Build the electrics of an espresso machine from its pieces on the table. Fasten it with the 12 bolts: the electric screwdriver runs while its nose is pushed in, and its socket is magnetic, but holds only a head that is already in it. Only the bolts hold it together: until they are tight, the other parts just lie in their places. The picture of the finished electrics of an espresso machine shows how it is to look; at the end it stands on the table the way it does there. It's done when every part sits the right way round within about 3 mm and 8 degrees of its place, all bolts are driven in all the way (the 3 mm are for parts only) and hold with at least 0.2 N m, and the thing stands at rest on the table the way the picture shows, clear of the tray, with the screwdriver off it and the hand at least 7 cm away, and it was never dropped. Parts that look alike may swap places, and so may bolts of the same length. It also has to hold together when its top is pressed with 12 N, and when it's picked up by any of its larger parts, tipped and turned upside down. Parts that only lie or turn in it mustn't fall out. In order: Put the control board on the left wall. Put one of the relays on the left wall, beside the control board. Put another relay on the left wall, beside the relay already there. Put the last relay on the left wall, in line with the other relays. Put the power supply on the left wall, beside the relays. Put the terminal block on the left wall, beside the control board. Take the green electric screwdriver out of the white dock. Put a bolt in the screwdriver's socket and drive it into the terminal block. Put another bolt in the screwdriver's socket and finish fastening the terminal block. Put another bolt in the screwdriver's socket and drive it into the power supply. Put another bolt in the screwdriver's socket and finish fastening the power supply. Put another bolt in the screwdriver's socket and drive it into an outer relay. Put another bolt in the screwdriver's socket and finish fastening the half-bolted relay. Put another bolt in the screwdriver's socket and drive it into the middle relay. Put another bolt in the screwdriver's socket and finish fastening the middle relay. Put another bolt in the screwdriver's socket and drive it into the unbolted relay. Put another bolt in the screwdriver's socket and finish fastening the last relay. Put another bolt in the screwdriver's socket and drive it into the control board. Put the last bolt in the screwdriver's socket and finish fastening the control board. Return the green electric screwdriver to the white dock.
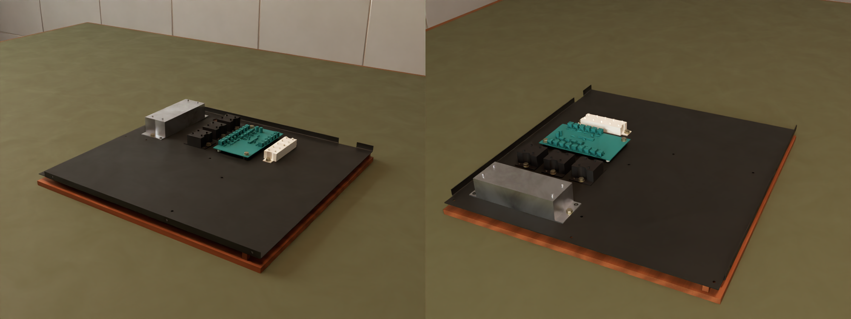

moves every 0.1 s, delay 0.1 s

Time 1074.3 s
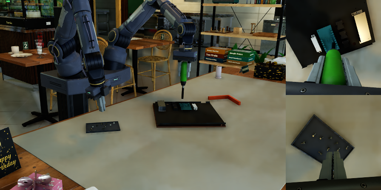C518 R457616563512597522551475582001e430495588 L549593619499600500408499540031e519499682

R522480524509474476500 L450493481500496500500
R522486524507474474500 L450493482500496500500
R523493523506475473500 L452493482499497500500
R523499524504477472500 L452492482499497500500
R522504524503478470500 L452492482500496501500
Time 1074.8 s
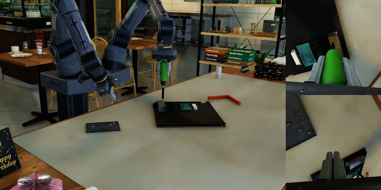C518 R469609575536580547490453588001e415496580 L523589608500600500406500534031e508493677

R521510524502480469500 L451492483500496501500
R521516524501482468500 L452493482500497500500
R521522523499484468500 L456495484500497500500
R520527522498486469500 L462499486500497500500
R519529521498489472500 L473503490
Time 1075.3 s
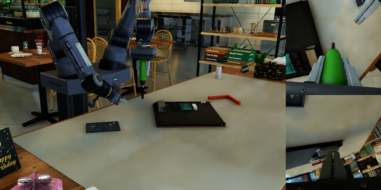C518 R482618588557549565435478573001e409522559 L496587598499600500404499527031e496491668

R517527520498492476500 L483507494500499501500
R515519518498495484500 L492507498
R512510516499497491500 L498506501
R509503512499499495500
R505500507
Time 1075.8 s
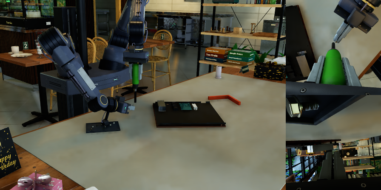C518 R489627596562534570425499567001e410540553 L492591596499600501403498526031e494493665

R502499504
hold
hold
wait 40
L499500502
L498501503
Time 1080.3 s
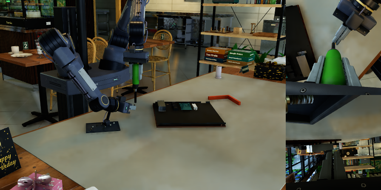C518 R490627597563534570426500567001e410541553 L492591596499600501403498526031e495493665

L497502504
L498502504
L498502503
L499501503
L499501502
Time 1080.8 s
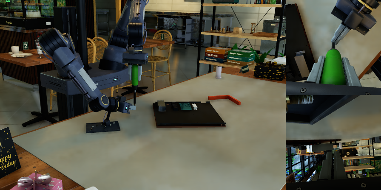C518 R490627597563534570426500567001e410541553 L491592597499600500403499526031e494493664

hold
L500501501
L500501501
L500501502499499499500
L499500502499495499500
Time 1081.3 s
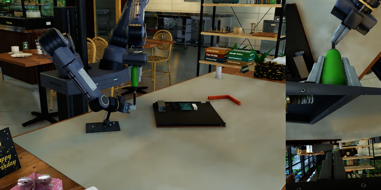C518 R490627597563534570426500567001e410541553 L491594597499600500403499526031e494493664

L499500502500491500500
R500498501 L499500502500490500500
L500500502500490500500
L499500502500490500500
L500501501500491500500
